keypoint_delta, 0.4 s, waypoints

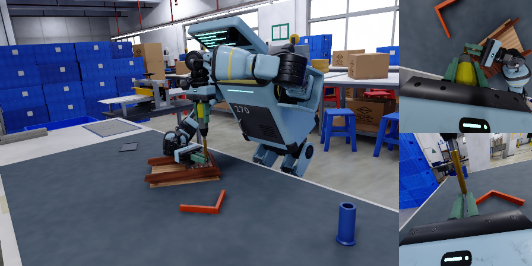R -10 400 1057, 67 6 -74, -74 0 -67, 10. L -8 237 1048, 0 100 -1, -67 0 75, 33. Base. Camera 513, -2 27 96, 100 8 0

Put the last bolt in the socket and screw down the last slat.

R497500504502498502496499496 L499495500523500476481500524 B500500500
